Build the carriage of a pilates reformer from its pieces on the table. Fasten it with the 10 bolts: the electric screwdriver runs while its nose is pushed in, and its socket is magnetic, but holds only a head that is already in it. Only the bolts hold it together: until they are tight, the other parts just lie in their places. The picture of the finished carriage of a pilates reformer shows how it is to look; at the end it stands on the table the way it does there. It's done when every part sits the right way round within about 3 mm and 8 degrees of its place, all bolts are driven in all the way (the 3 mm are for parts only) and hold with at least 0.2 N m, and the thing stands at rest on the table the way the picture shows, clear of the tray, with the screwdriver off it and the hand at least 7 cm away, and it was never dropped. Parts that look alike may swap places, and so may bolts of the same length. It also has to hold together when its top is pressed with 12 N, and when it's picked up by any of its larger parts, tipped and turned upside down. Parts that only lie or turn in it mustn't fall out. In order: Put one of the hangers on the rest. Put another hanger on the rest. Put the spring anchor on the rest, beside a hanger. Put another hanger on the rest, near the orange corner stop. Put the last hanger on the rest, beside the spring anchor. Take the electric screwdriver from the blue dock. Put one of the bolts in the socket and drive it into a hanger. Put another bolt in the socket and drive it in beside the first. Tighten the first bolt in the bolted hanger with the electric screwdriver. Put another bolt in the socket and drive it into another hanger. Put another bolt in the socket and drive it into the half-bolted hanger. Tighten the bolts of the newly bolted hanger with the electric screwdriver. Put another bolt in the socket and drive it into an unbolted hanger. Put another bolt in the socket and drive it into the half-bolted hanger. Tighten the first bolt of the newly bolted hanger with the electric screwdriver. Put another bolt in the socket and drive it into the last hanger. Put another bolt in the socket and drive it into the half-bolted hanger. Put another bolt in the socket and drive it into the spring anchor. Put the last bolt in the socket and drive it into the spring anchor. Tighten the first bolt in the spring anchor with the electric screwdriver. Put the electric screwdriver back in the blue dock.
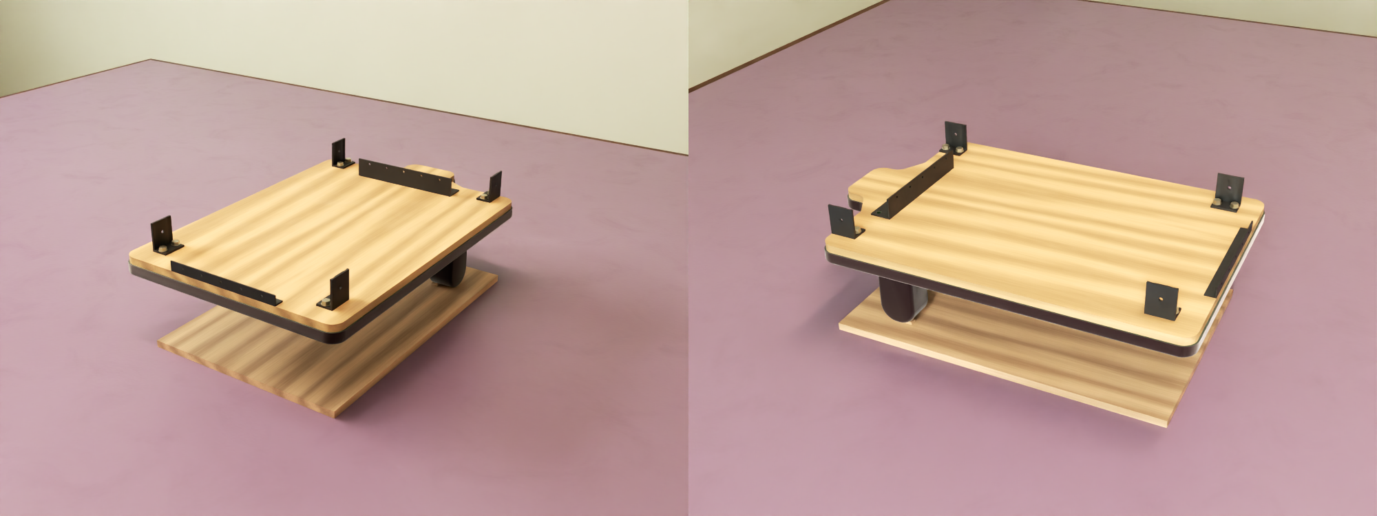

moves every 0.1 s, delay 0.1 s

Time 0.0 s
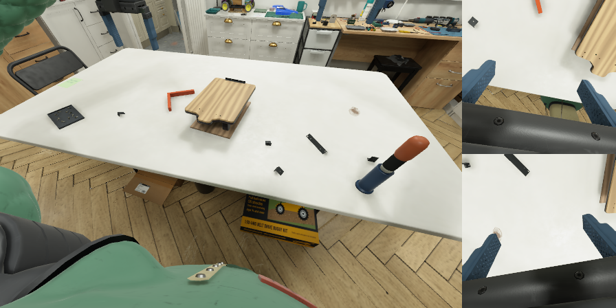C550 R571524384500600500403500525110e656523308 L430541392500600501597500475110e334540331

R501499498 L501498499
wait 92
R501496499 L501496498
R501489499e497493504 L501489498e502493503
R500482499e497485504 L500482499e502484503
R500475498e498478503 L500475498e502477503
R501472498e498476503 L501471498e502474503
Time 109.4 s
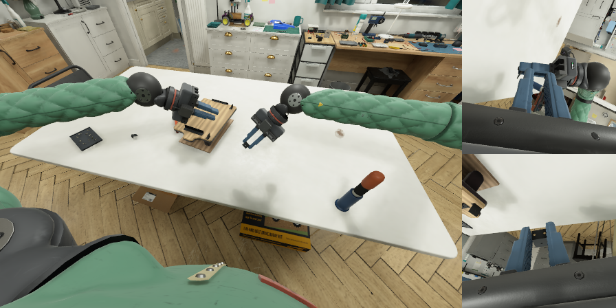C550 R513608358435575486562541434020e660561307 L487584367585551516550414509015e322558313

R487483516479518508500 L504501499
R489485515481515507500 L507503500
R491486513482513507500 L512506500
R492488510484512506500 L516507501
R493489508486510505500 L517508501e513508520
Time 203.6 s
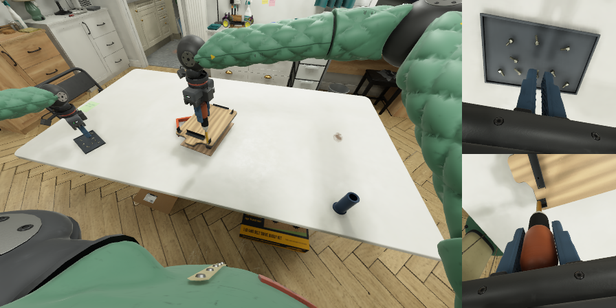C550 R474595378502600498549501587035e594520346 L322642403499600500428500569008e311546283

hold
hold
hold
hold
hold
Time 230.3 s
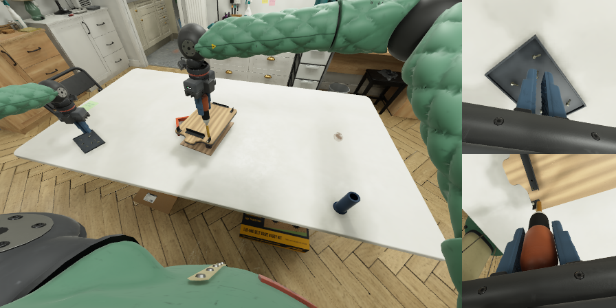C550 R475591382502600499549500587035e595517345 L319641410500600500600500501008e313549288

R501501499
hold
R500499499
hold
R500499498
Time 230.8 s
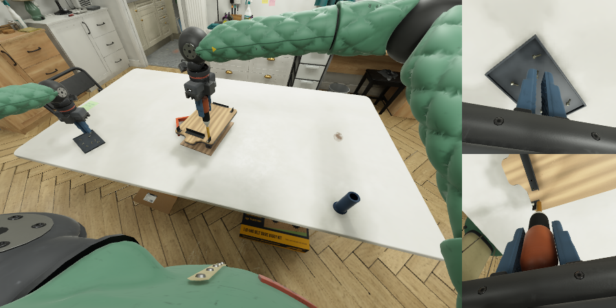C550 R475592382502600499549500587035e595518345 L319641410500600500600500501008e313549288

R502499498
R503499498
R502499500
hold
R499499499
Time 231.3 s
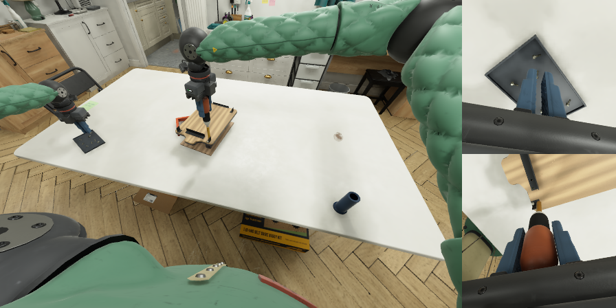C550 R476592382502600499549500587035e595518345 L319641410500600500600500501008e313549288

R499499498
hold
R501499498
hold
R501499498
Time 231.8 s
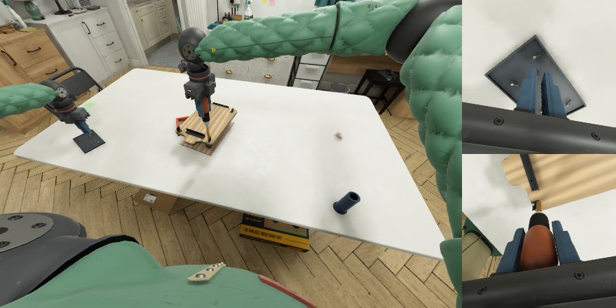C550 R475592382502600499549500587035e595518345 L319641410500600500600500501008e313549288

hold
hold
hold
hold
hold
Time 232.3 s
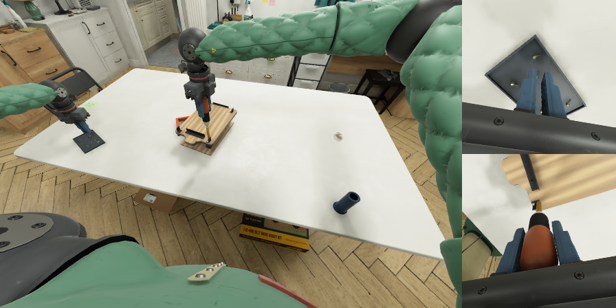C550 R475592381502600499549500587035e595518345 L319641410500600500600500501008e313549288

hold
hold
hold
hold
hold
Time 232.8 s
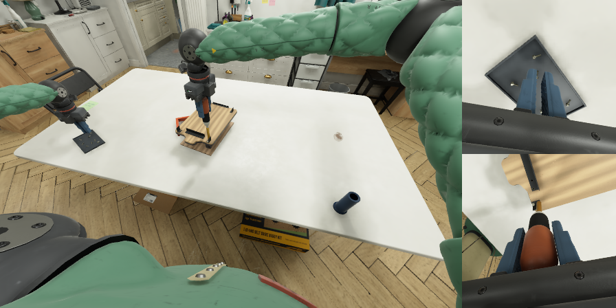C550 R475593381502600499549500587035e595518345 L319641410500600500600500501008e313549288

hold
R500495499
R500493499
R500494498
R500497498
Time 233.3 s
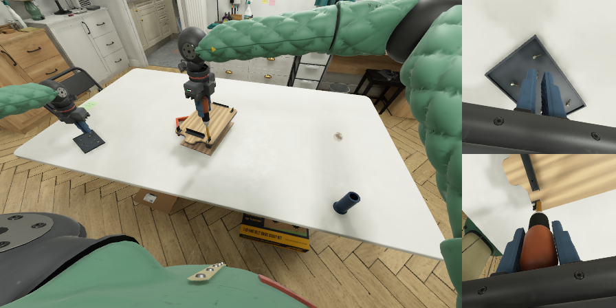C550 R475592381502600499549500587035e595518345 L319641410500600500600500501008e313549288

R500499499
R501500499
R501500498
hold
R502499499
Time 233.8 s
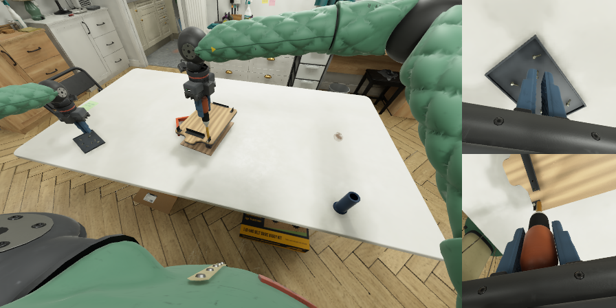C550 R475592381502600499549500587035e595518345 L319641410500600500600500501008e313549288

R502499500
R500499501
hold
R499497498
R500497497
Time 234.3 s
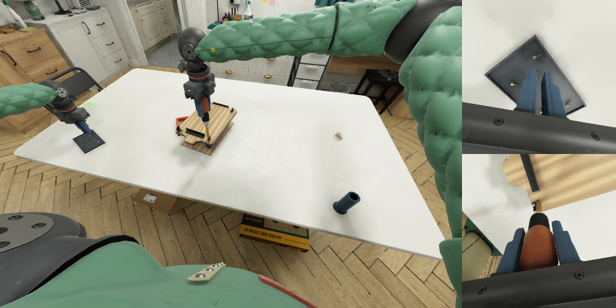C550 R475592382502600498549500587035e594519345 L319641410500600500600500501008e313549288

R501498498
R502499499
hold
R501498498
R501498498
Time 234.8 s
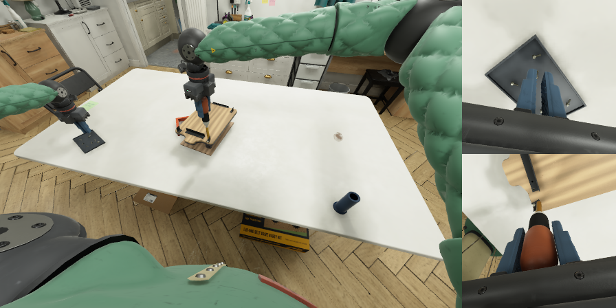C550 R475592382502600499549500587035e594519345 L319641410500600500600500501008e313549288

hold
hold
hold
hold
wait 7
R501499498
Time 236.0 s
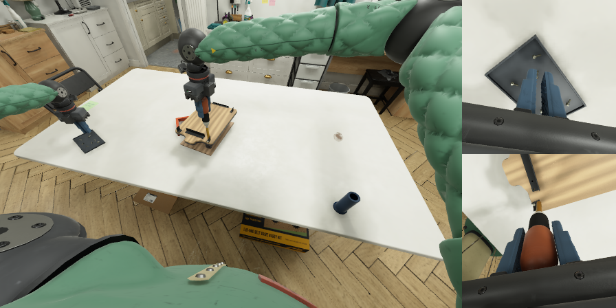C550 R475593381502600499549500587035e595519345 L319641410500600500600500501008e313549288

R502500498
R502499499
R502499500
R500499499
hold
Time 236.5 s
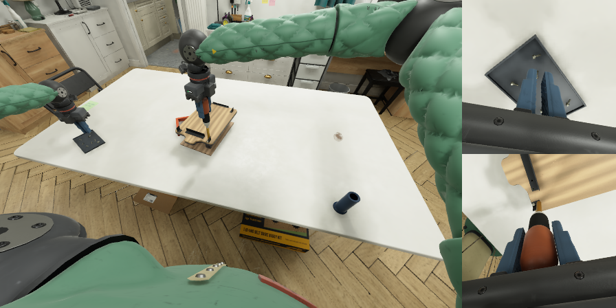C550 R475593382502600498549500587035e595519345 L319641410500600500600500501008e313549288

R500499497
R501499497
R502498497
R502498499
R502498500
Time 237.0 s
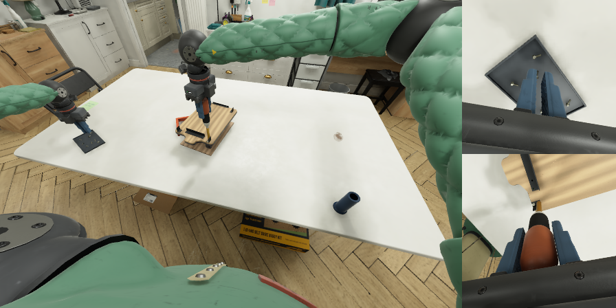C550 R475593381502600500549499587035e595519345 L319641410500600500600500501008e313549288

R501498500
R500499499
hold
hold
hold
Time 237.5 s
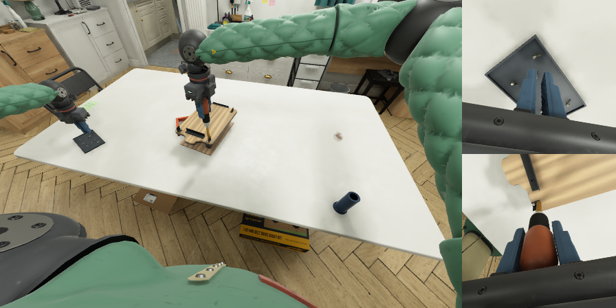C550 R475593381502600499549500587035e595519345 L319641410500600500600500501008e313549288

hold
hold
hold
hold
hold
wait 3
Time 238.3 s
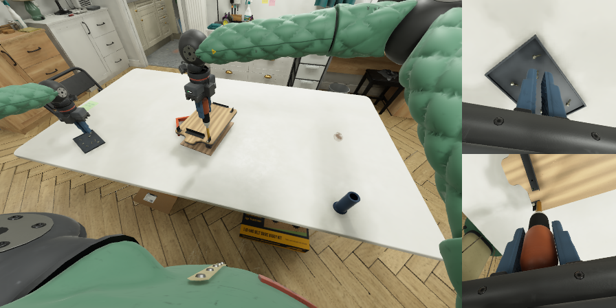C550 R475593381502600499549500587035e595519345 L319641410500600500600500501008e313549288

hold
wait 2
R501500499
R501501499
R501503499
R501504499
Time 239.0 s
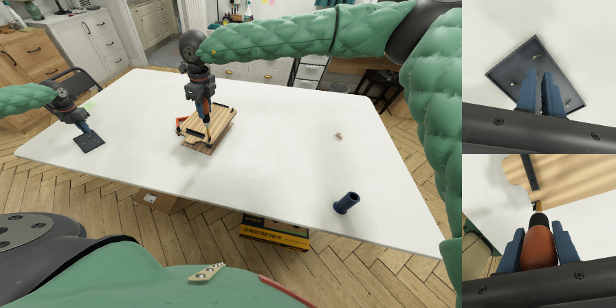C550 R475593382502600499549500587035e595519345 L319641410500600500600500501008e313549288

R501504498
R501504498
hold
R501503499
hold
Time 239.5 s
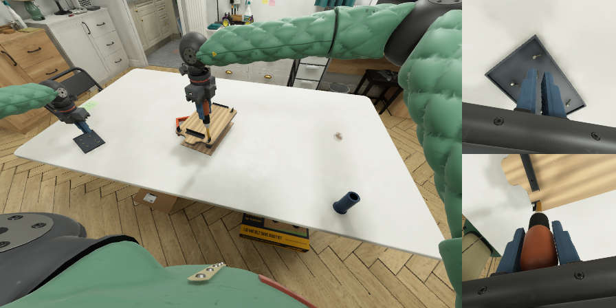C550 R475594382502600499549500587035e595520346 L319641410500600500600500501008e313549288

hold
hold
R501503498
hold
R500502498
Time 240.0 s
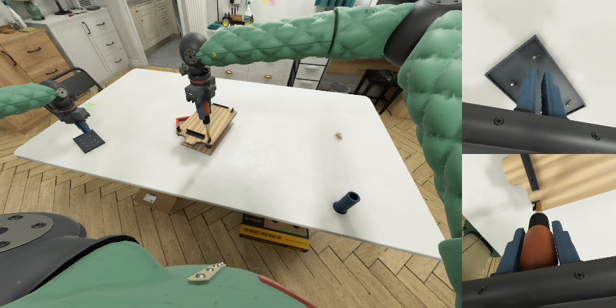C550 R475595382502600499549500587035e595520346 L319641410500600500600500501008e313549288

hold
hold
hold
hold
R502501498
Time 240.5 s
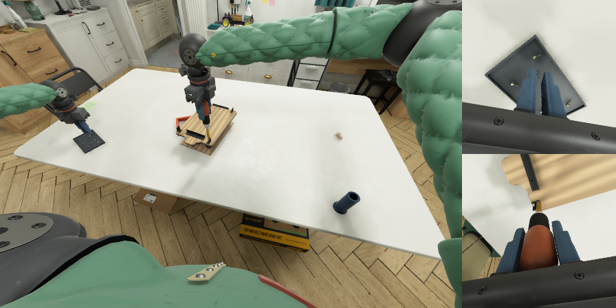C550 R475595382502600499549500587035e594520346 L319641410500600500600500501008e313549288

hold
hold
R501501498
hold
hold
